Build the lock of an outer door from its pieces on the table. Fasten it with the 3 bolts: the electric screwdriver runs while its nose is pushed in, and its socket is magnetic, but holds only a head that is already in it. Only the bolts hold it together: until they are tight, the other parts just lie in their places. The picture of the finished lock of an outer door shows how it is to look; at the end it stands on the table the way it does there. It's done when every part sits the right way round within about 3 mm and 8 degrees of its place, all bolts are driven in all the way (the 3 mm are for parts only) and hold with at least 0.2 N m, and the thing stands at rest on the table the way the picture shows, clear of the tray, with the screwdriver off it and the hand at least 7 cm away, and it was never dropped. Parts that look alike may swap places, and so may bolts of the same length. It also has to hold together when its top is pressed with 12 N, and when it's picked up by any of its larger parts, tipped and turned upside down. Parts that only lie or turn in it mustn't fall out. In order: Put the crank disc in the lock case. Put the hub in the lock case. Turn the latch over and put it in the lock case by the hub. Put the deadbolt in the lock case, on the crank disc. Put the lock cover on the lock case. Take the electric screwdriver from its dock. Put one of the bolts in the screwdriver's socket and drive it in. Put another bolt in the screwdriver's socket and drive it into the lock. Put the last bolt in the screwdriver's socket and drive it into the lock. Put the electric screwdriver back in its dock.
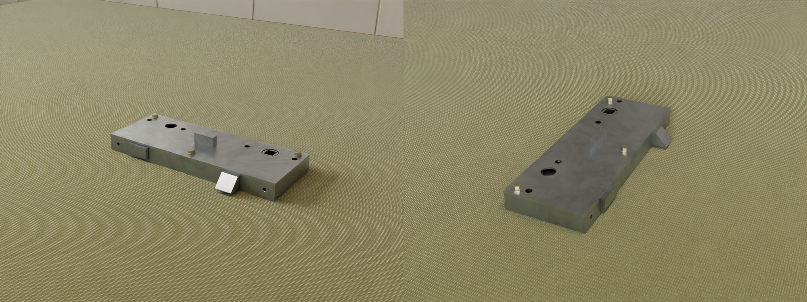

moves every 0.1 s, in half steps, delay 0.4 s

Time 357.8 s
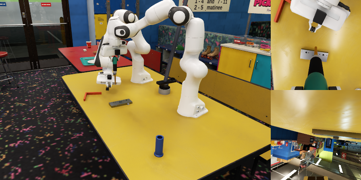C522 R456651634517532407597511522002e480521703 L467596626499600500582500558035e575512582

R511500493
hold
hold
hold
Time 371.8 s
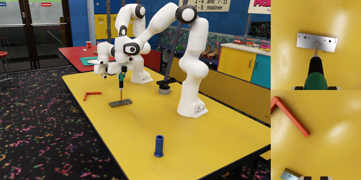C522 R442640657504599486551510585012e500510721 L480619601499600501582501558035e582510581

R500500500
hold
hold
R500500500
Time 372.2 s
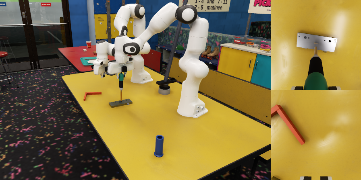C522 R439639659500600499542501591012e500510721 L480619601499600501582501558035e582510581

hold
hold
hold
hold
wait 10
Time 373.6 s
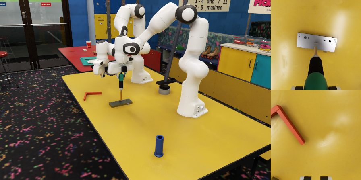C522 R439639659500600499542500591012e500510721 L480619601499600501582501558035e582510581

hold
hold
hold
hold
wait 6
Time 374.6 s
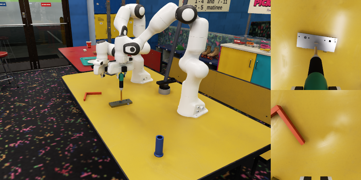C522 R439639659500600499542500591012e500510721 L480619601499600501582501558035e582510581

hold
hold
hold
hold
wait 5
